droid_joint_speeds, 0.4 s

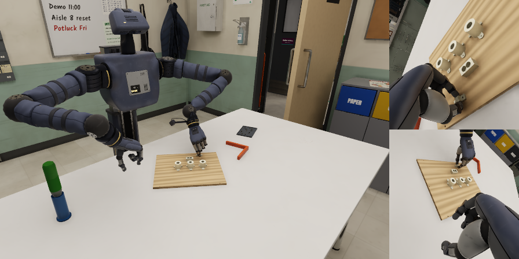R joints 74 67 -81 99 116 -68 -66, 471 -269 142, 0 0 -100, -1 100 0, 28, tips 15 17 124, 15 77 125, 6 43 74, -10 40 66, -21 40 59. L joints 79 43 -119 126 15 -61 70, 438 121 24, 18 19 -96, -80 60 -3, 2, tips 14 -35 124, 16 -59 125, 6 -45 65, -10 -42 58, -22 -41 53. Torso joints 661. Camera 1186 -616 624, -66 63 -41, 69 73 0

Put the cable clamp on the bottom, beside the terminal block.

[0.00, 0.00, 0.00, 0.00, 0.00, 0.00, 0.00, 0.70, 0.000, 0.000, 0.000, 0.000, 0.000, 0.000, 0.000, 0.000, 0.000, 0.000, 0.000, 0.000, 0.000, 0.000, 0.000, 0.00, 0.01, 0.00, 0.00, 0.00, 0.00, 0.00, 0.86, -0.001, 0.017, 0.002, -0.001, -0.020, 0.000, 0.000, 0.002, 0.016, 0.001, 0.001, 0.011, -0.002, 0.000, 0.008, 0.000]
